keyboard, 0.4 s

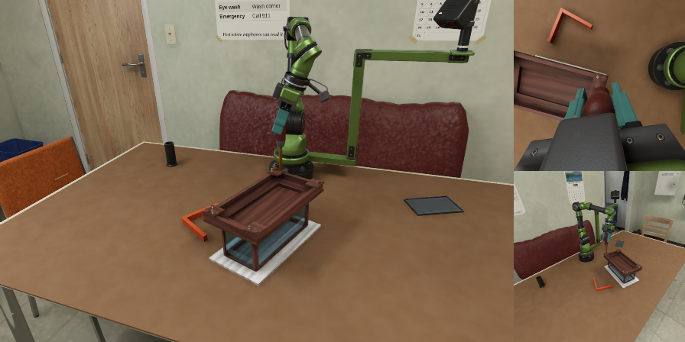R 52 335 985, -34 94 7, 22 0 97, 39. Camera 625, -1 43 90, 100 3 0

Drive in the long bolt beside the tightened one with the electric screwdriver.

> a3 r16 w1 x10
